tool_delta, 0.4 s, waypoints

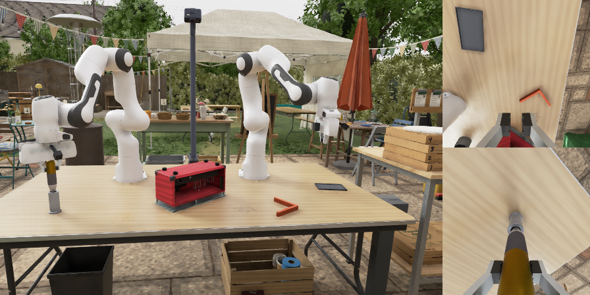R -679 334 1187, 2 100 -2, -68 0 -74, 34. L 480 232 1392, 0 100 0, 5 0 -100, 14. Camera 1281, 0 19 98, 100 -2 0

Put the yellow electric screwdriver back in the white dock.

R500499510500500500490
